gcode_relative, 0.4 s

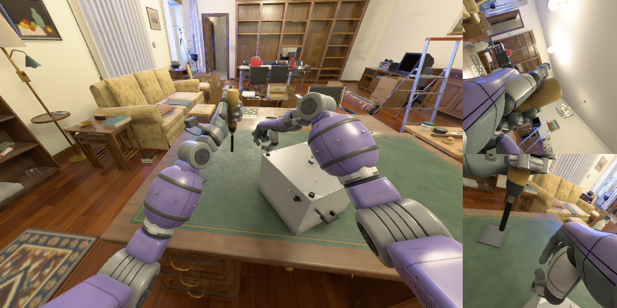R 652 -43 248, -1 20 -98, 74 66 13, 2, tips 17 34 106, 18 60 108, 7 43 74, -10 40 66. L 638 8 417, 31 -88 37, -94 -35 -5, 0, tips 66 -95 79, 21 -32 77, 5 -27 63, -11 -27 54. Base. Head 6 36. Camera 177 9 556, 81 9 -58, 11 -99 0

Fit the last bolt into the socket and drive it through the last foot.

M100 (base) 34.4 69.5 0.1
